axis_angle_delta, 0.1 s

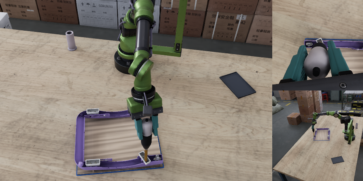R 563 162 216, 27 15 -95, 46 -89 0, 37. Camera 1114 230 961, -69 -13 -71, -18 98 0

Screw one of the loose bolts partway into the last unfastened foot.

position: -0.1 0.1 0.0; rotation: -0.04 -0.01 1.00 7.2; gripper: 0.0
